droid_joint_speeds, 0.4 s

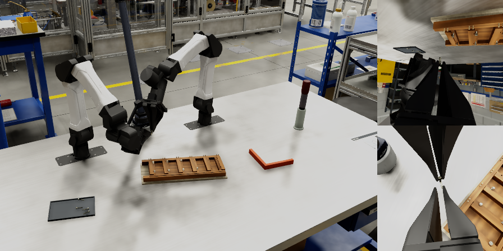R joints 19 -5 133 51 36 77, 217 -75 123, -25 77 -59, 88 44 20, 10. L joints 75 -7 119 24 111 16, 203 -46 127, 51 -53 -68, 76 65 6, 6. Camera 1417 -640 873, -75 47 -48, 52 85 2

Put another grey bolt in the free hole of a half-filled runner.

[-0.42, 0.18, -0.32, 0.31, 0.37, -0.18, 0.82, -0.48, 0.38, -0.47, 0.38, -0.25, -0.25, 0.96]
